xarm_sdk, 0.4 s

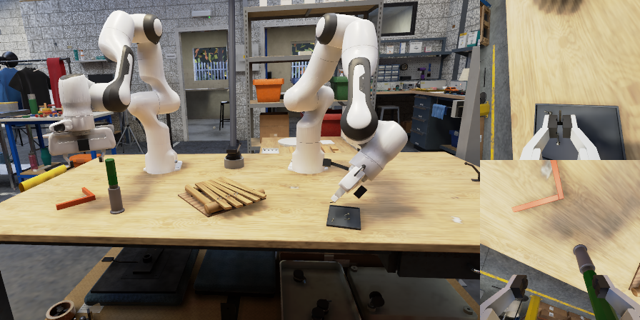R 521 -441 179, 1 0 -100, -56 83 0, 80. L 552 390 61, 14 -67 -73, -90 22 -38, 6. Camera 1460 197 436, -96 -11 -26, -10 99 -4
right.set_servo_cartesian([521.0, -440.9, 178.7, -179.8, 0.4, -145.7])
right.set_gripper_position(846)
left.set_servo_cartesian([552.3, 389.9, 61.4, -152.4, -34.6, -120.6])
left.set_gripper_position(64)

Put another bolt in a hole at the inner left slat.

right.set_servo_cartesian([520.8, -441.2, 178.7, -180.0, 0.5, -145.7])
left.set_servo_cartesian([539.9, 343.4, 69.1, -144.7, -19.9, -148.0])
left.set_gripper_position(0)
